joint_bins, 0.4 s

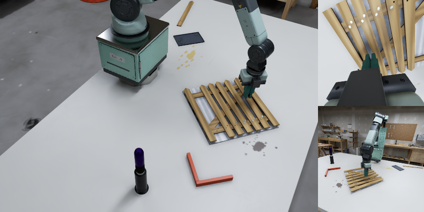R joints -21 58 -17 92 27 35 42, 517 59 70, -1 1 -100, -79 -61 0, 5. Camera 680 -920 958, -36 59 -72, 85 52 0

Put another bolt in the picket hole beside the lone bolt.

166 128 135 125 116 128 84 16
